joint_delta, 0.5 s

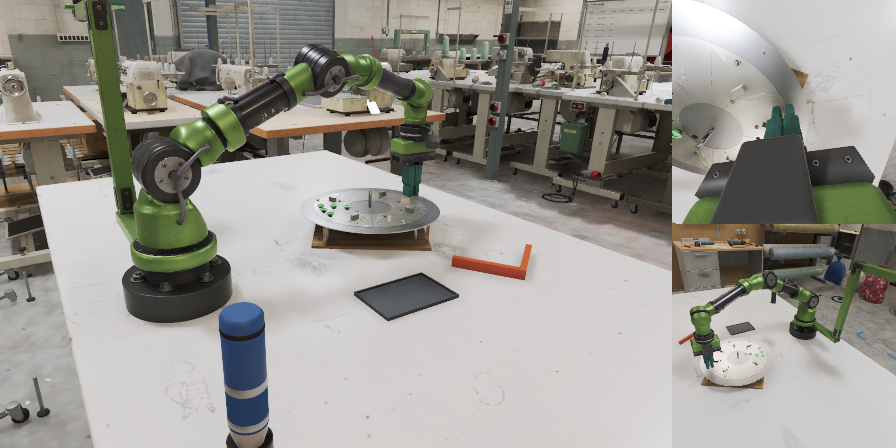R joints 0 60 22 50 -46 87 -94, 575 93 71, 0 0 -100, 100 -8 0, 6. Camera -172 -743 401, 51 79 -35, 84 -54 1

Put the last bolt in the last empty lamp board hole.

R501503500502501493503494
